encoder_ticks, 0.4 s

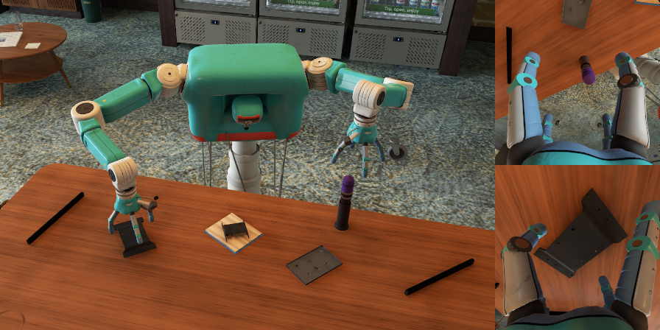R joints 55 69 -56 93 82 -84 103, 481 -395 58, 0 0 -100, 36 -93 0, 112, tips 0 -63 123, 96 0 108, 0 63 123, -96 0 109. L joints 86 59 -50 83 -86 113 -46, 513 297 302, 0 0 -100, 0 -100 0, 126, tips 0 73 123, 73 0 123, 0 -73 123, -73 0 123. Torso joints 383. Base. Camera 1707 -136 1156, -81 7 -58, 8 100 1
2675,2834,1415,3107,2985,1088,3219,112,0,-63,123,96,0,108,0,63,123,-96,0,109,3024,2721,1477,2994,1071,3331,1525,126,0,73,123,73,0,123,0,-73,123,-73,0,123,383,0,0,2048

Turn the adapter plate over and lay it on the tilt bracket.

2667,2821,1387,3087,2973,1123,3212,99,0,-57,123,96,0,109,0,55,123,-96,0,109,3023,2721,1477,2994,1070,3330,1525,126,0,73,123,73,0,123,0,-73,123,-73,0,123,384,0,0,2048
